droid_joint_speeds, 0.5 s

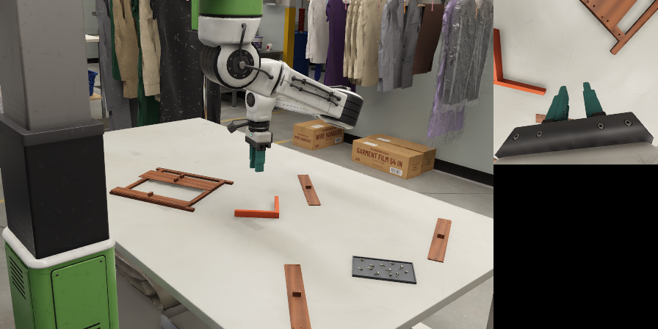R joints 15 68 -96 98 -112 87 -79, 667 280 93, -1 1 -100, 27 96 0, 30. Torso joints 447. Base. Camera -413 -954 644, 61 73 -32, 77 -64 3

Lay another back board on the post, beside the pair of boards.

[0.16, 0.05, 0.11, -0.47, 0.08, -0.06, -0.17, 0.68, 0.003, 0.000, 0.000, 0.000]
